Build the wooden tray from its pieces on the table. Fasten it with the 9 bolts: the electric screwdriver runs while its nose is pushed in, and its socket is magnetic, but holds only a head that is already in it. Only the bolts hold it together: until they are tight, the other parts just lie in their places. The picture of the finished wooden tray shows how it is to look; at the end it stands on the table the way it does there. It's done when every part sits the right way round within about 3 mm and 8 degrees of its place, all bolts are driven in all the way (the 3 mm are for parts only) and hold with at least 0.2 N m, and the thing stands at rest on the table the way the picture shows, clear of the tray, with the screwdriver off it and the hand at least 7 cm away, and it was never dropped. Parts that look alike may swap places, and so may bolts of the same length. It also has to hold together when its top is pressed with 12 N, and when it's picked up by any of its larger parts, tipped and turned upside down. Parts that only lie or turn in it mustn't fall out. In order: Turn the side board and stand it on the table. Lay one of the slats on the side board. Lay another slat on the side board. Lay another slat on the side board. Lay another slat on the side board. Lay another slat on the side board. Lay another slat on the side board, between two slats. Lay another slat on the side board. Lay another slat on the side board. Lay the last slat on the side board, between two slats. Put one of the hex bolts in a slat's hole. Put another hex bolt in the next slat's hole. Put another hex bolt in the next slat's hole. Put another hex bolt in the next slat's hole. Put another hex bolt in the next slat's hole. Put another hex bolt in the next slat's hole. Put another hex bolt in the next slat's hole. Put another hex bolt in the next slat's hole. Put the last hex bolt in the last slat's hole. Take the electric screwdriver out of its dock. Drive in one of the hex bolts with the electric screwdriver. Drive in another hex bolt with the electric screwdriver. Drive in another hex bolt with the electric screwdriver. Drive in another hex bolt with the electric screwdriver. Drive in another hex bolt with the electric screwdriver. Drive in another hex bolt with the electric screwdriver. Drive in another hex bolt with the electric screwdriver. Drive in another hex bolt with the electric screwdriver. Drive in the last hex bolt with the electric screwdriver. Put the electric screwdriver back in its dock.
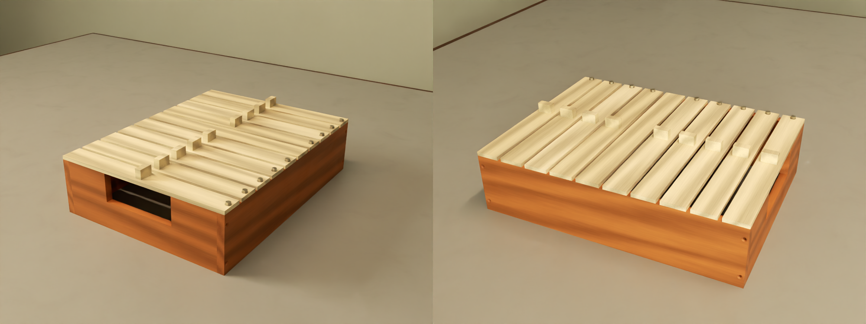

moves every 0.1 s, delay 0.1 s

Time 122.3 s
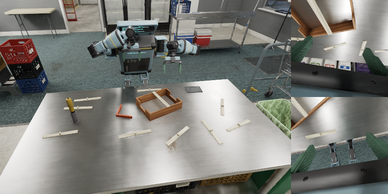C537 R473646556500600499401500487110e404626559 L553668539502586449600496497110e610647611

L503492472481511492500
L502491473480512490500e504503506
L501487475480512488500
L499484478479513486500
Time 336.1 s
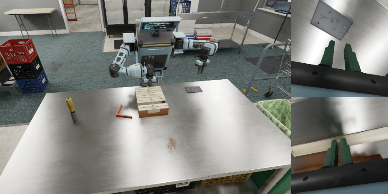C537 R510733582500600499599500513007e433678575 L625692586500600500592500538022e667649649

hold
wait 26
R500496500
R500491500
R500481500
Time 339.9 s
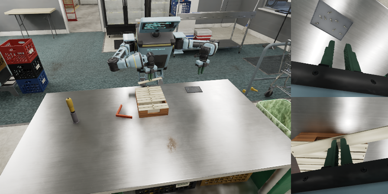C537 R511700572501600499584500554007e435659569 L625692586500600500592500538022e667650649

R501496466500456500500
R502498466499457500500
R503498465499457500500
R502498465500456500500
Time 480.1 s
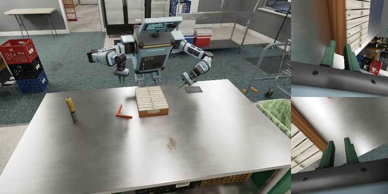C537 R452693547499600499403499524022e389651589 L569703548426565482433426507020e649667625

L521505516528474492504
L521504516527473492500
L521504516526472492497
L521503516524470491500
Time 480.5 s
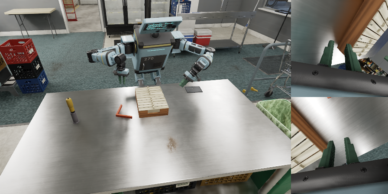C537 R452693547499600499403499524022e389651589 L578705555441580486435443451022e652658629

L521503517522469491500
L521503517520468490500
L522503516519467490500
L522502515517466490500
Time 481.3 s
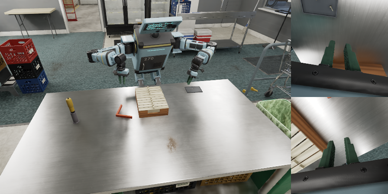C537 R452693546499600499403499524022e389652589 L597708570479598495512497401021e655649634

L520520517507465487500e501500503
L518526515505469488500
L512531511504480493500
L504524503501492497500e500525501
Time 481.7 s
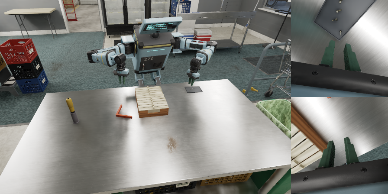C537 R452693547499600499403499524022e389652589 L606718577498600500557501418021e656650635

L500522500500497499500e499541503
L501520500e498536505
L501515500
L500508500500500500500e499509501
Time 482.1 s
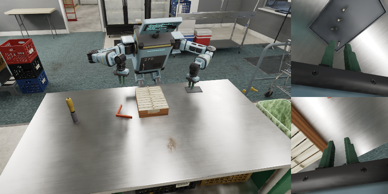C537 R452693546499600499403499524022e389651589 L607727577500600500561500421021e655664636

hold
hold
hold
hold
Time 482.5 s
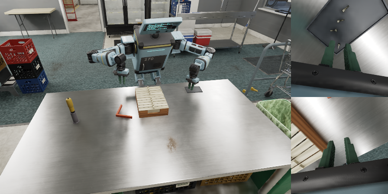C537 R452693547499600499403499524022e389652589 L606728577500600500561500421021e655665636

hold
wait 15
L500501500500500500497
L500502500500499500500e499508501
L500504500500498500496e497518503
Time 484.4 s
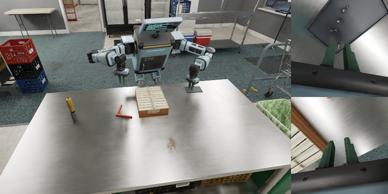C537 R452693547499600499403499524022e389652589 L606729577500600500561500421018e655666636

L500506500500497500500e496523504
L500506500500497500496e495524504
L500506500500497500500e494524504
L500506500500497500500e494521504
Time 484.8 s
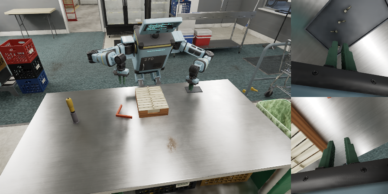C537 R452693547499600499403499524022e389652589 L606731577500600500565500424010e653677638

L500506500
L500505500
L500505500
L500505500
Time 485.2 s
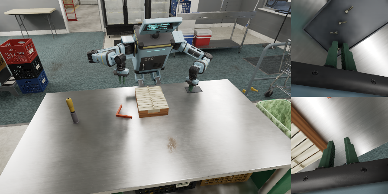C537 R452693547499600499403499524022e389652589 L606734577500600500566500425010e652680639

L500505500
L500504500
L500500500
hold
hold
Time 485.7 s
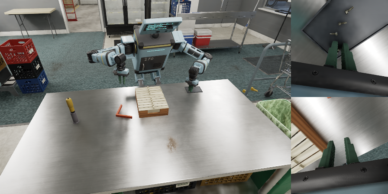C537 R452693547499600499403499524022e389652589 L606734577500600500566500425010e652680639

hold
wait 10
L500500500500500500490
hold
hold
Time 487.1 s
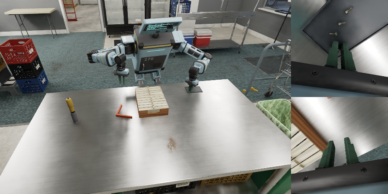C537 R452693547499600499403499524022e389652589 L606734577500600500566500425006e652680639

hold
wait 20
L500498500
L500493500
L500484500e499501499
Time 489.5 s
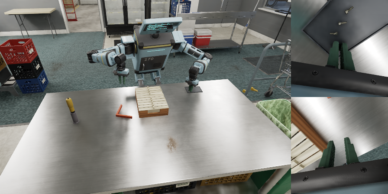C537 R452693547499600499403499524022e389652589 L606733577500600500566500425006e652680639

L500472500e498504498
L497463497499504501500e497501494
L492457492498512504500
L486461487496521507500
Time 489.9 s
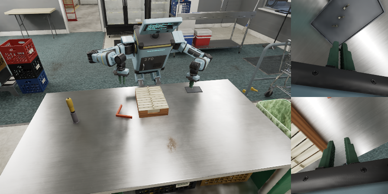C537 R452693547499600499403499524022e389652589 L605717575497600498559501419006e651679637

L481472483493529510500
L478483480490535511500
L477489479488536511500
L477493480486535510500
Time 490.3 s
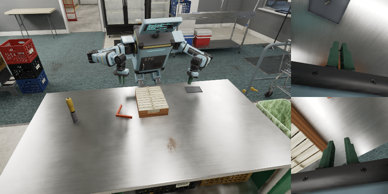C537 R452693547499600499403499524022e389652589 L596708567479597491514494401006e649678632

L476496480484535509500
L476497480482534508500
L476497480480533508500
L476497479479532507500
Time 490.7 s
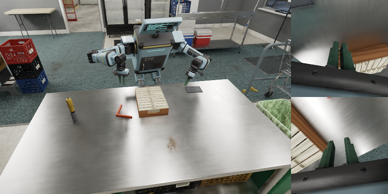C537 R452693547499600499403499524022e389652589 L585706558459589482465467412006e646682630

L476497479477531506500
L476495479475531505500
L476495479474529505500
L476495479473528504500
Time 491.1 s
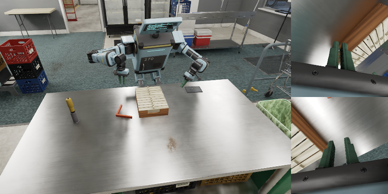C537 R452693547499600499403499524022e389652589 L574705549442577475437437454006e642687626

L476495480471527503500
L477495481469525503500
L478495481468523503500
L478495481467522502500
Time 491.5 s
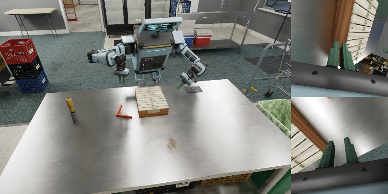C537 R452693547499600499403499524022e389652589 L564702540427561469433426512006e636693623

L479494480466520501500
L479494480465518501500
L479493480464517500500
L478494481464515500500
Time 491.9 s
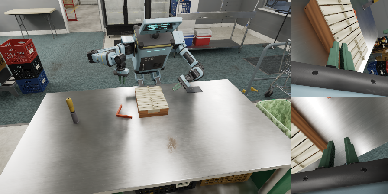C537 R452693547499600499403499524022e389652589 L554700531416542464446447565006e627699620

L477496480463513500500
L475504480464511500500
L473516481467508499500
L476522486475504499500
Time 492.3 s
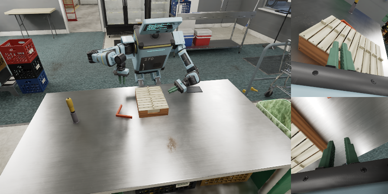C537 R452693547499600499403499524022e389652589 L543702522410522462460490591006e613706616

L485521493488502500500
L493516498
L497510500
L498505500
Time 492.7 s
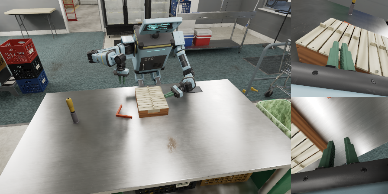C537 R452693547499600499403499524022e389652589 L539709520409517462461500592006e607709616

hold
hold
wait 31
L500501501
L500502501
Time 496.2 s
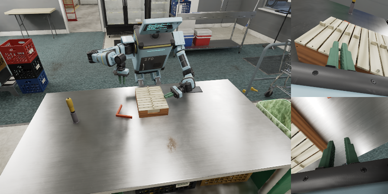C537 R452693547499600499403499524022e389652589 L539709521409518462461499592006e607709616

L500503500499500500500
L500503500
L500502500
L500501500
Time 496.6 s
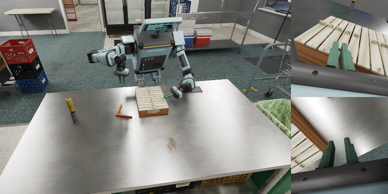C537 R452693547499600499403499524022e389652589 L539711521409517462461500592006e607710616

L500502500
hold
L500502501
hold
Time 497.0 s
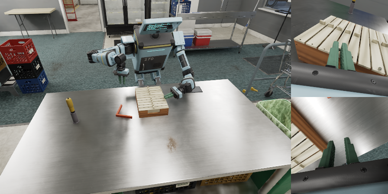C537 R452693547499600499403499524022e389652589 L539711521409517462461500592006e607710617

L500503500
L500502500
L500502500
hold
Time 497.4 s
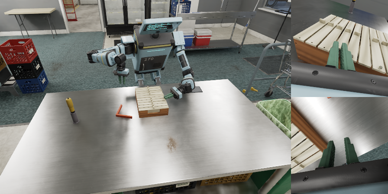C537 R452693547499600499403499524022e389652589 L539712521409517462461500592006e607710617

L500501500
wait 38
L500500500500500499514
L500500500500500499508
hold
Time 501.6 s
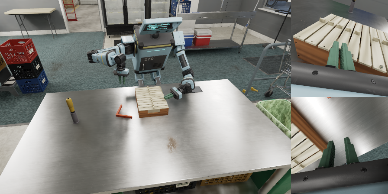C537 R452693547499600499403499524022e389652589 L539712521409518462461501592017e607710617

hold
L501500500
L504497501
L507491503500500500503
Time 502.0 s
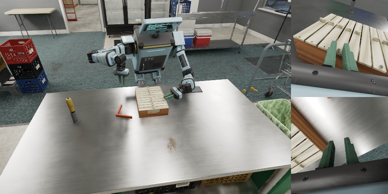C537 R452693547499600499403499524022e389652589 L539712521409518462461501592014e607710617

L511483505
L514477507
L515475507
L513477506500500501503
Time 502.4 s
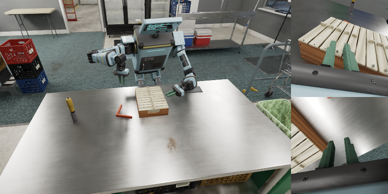C537 R452693547499600499403499524022e389652589 L544704523410518462461501592017e614708618

L510483504
L506489502
hold
L500499500
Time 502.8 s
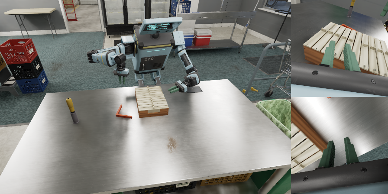C537 R452693547499600499403499524022e389652589 L548698525409518461461500592020e616707619

hold
hold
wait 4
Le512490499
Le523481497
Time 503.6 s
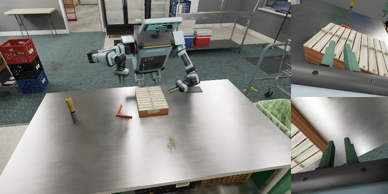C537 R452693547499600499403499524022e389652589 L548698525409518462461500592020e618705618

Le524478497
Le520478497
L500499500e518477496
Le516477495
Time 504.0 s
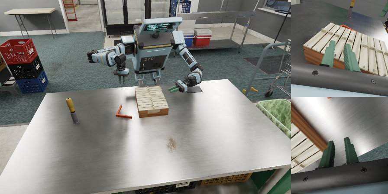C537 R452693547499600499403499524022e389652589 L548698525409518461461500592020e628695617

Le514477495
Le512478495
Le510478495
Le508479495
